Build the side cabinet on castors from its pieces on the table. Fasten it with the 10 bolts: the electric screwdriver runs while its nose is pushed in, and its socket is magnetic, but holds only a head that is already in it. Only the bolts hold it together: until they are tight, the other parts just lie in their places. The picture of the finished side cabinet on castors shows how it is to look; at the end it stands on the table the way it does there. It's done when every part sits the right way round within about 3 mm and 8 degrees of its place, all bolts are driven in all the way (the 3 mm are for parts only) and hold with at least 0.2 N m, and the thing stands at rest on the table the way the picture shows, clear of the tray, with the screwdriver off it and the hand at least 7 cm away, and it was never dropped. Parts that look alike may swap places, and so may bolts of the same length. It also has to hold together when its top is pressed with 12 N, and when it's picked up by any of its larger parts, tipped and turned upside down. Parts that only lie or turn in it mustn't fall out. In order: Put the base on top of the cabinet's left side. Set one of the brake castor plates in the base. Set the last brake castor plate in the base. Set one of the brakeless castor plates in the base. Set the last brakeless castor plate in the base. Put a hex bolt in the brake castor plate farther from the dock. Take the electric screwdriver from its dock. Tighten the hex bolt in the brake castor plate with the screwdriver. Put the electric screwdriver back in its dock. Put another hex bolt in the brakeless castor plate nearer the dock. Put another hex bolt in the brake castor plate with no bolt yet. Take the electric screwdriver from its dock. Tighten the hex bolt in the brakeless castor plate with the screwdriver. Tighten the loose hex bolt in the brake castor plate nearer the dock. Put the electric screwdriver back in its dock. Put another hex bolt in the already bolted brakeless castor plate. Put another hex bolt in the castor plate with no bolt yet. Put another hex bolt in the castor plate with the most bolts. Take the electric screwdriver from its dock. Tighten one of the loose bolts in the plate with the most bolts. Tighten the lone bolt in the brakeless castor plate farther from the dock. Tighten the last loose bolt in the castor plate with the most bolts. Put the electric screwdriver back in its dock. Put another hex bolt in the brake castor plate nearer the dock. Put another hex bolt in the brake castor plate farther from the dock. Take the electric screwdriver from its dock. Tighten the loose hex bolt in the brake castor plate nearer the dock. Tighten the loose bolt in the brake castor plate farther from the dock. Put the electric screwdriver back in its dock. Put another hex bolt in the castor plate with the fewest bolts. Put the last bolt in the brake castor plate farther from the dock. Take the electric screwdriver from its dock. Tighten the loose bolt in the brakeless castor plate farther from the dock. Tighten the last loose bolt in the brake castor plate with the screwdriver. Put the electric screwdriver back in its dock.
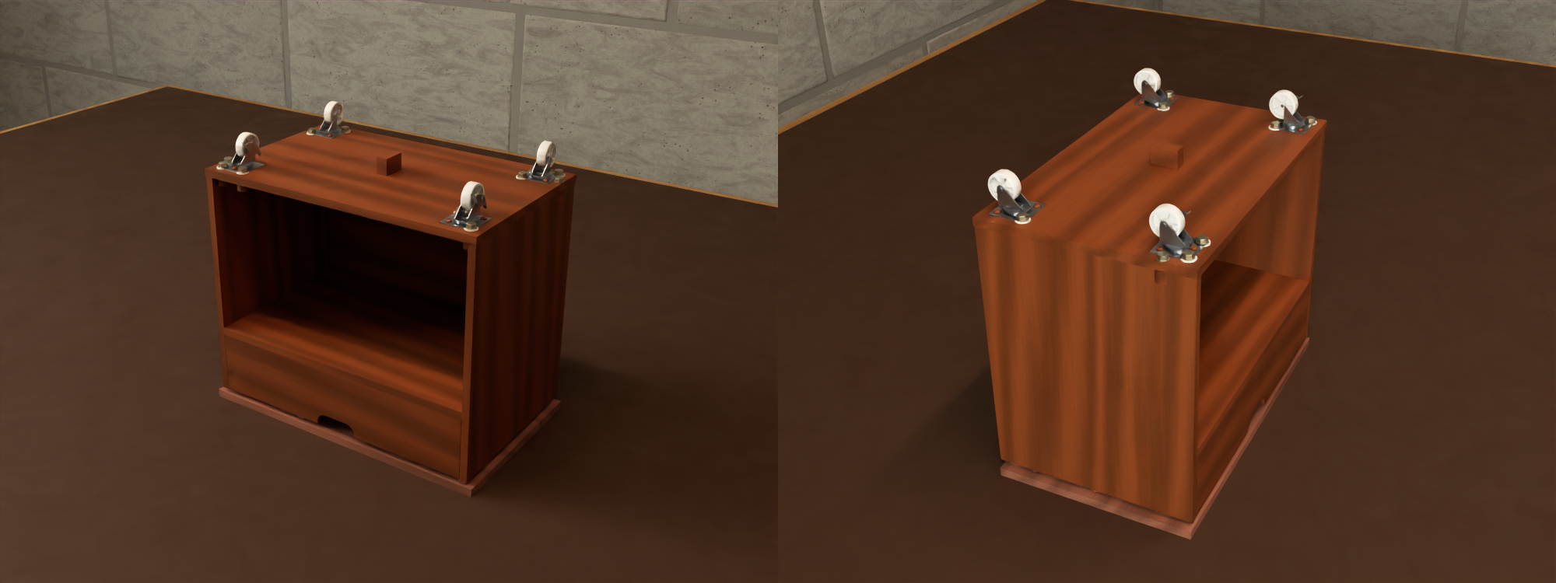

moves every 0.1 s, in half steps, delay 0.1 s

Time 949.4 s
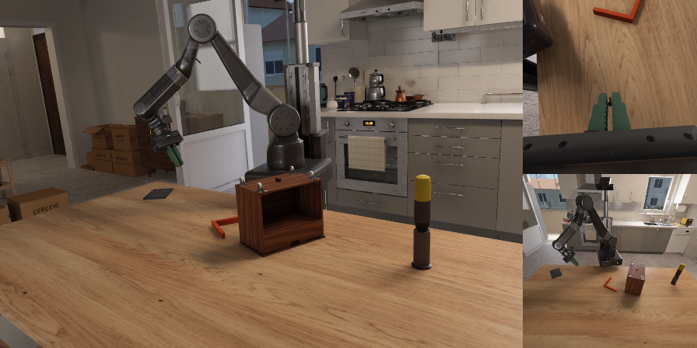C512 R420576655542586471432509428006e454455660

R555476429509470515500
R552476429508470516500
R551478431508470516500
R554480430507468518500
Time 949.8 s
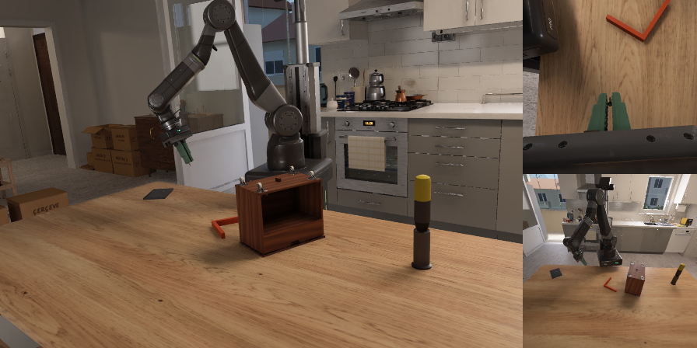C512 R432571639536592488449509414006e471447649

R554482430505468516500
R552482429503470515500
R550482430502470517500
R550482430501468518500
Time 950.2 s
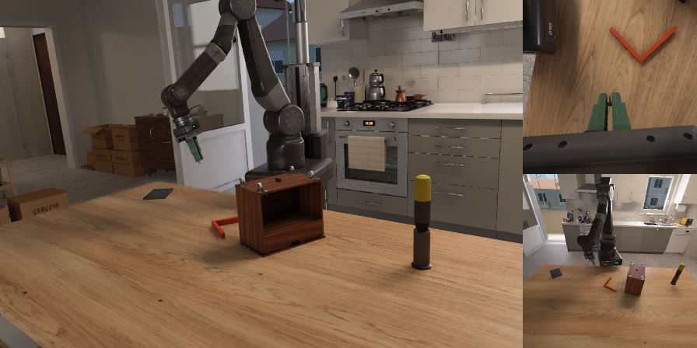C512 R444567624526597500470508405006e486441642

R548482431499468517500
R547484433499468514500
R547486430496468515500
R547488430496468515500
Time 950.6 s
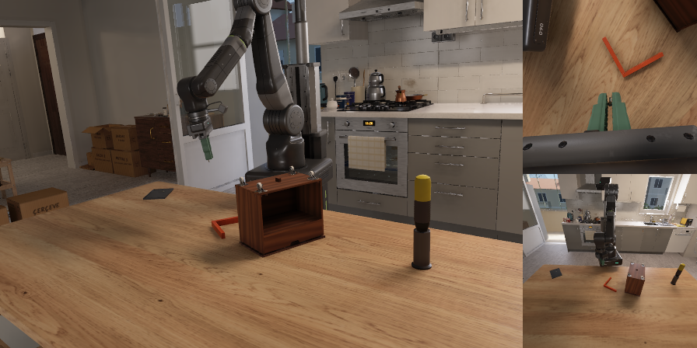C512 R454564608512599505493506400006e499439641

R547490430496468515500
R546490427495468514500
R545490429493468512500
R545492429493468512500
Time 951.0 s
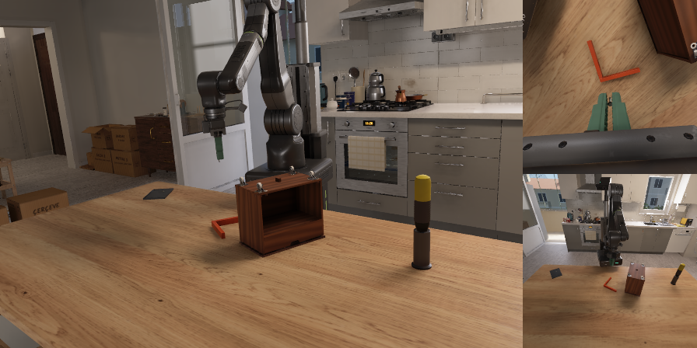C512 R465561592499600504518504402006e507438639

R547496430493468512500
R547500430491466511500
R544504433493468509500
R539510439491472508500
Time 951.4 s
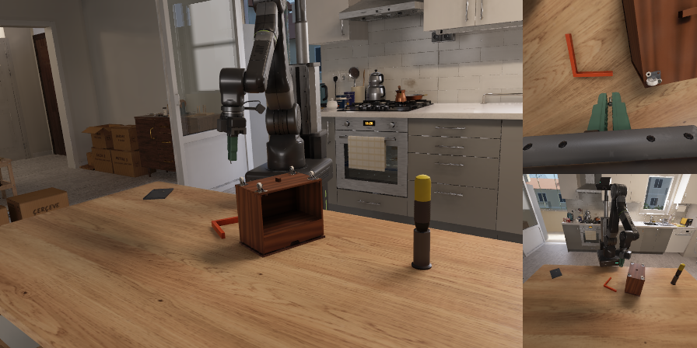C512 R475560577489599498542502409006e511438636

R531516450492474507500
R523522464494478505500
R514524478495486504500
R506522492
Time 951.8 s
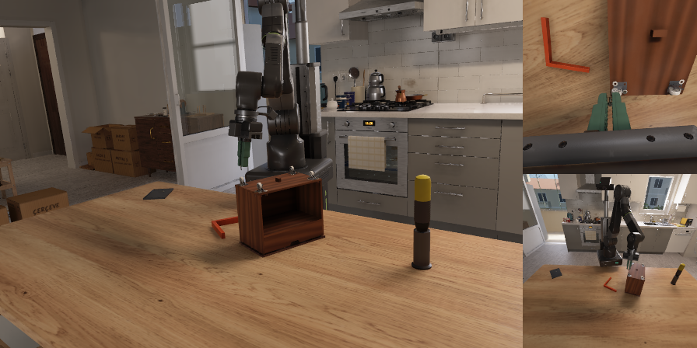C512 R482564565485598490558501419006e514440629

R500514500500498500500
R499506502
hold
hold
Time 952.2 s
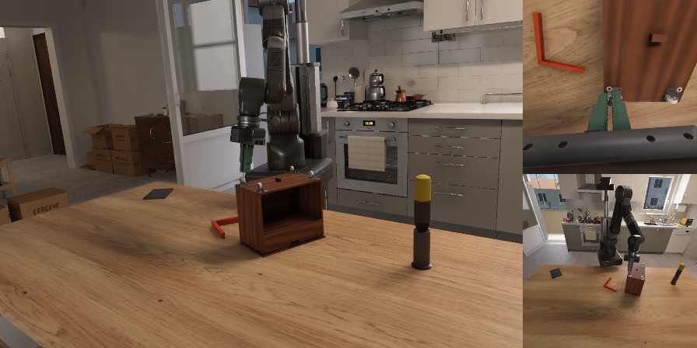C512 R483567564484598489561501421006e514441626

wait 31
R500500503
R500504503
R500508503
R500510503
R500510503
